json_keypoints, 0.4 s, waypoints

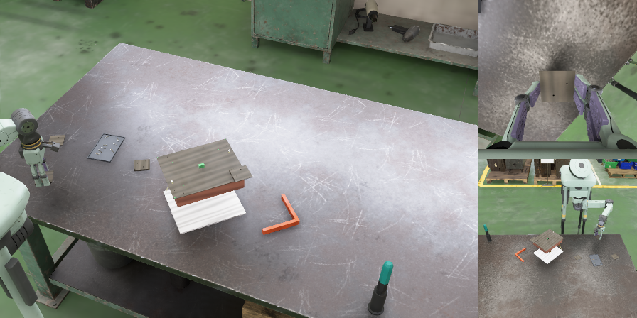R 583 207 80, 0 0 -100, -86 -51 0, 58. Base. Camera -396 -983 1448, 66 29 -69, 39 -92 -1
{"arm": {"points": [583.1, 206.4, 200.4, 616.9, 226.7, 80.4, 549.5, 187.0, 80.3]}, "base": [0.0, 0.0, 0.000]}

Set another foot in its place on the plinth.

{"arm": {"points": [618.5, 108.2, 252.4, 638.0, 137.4, 132.4, 598.8, 79.3, 132.4]}, "base": [0.0, -0.1, 0.000]}
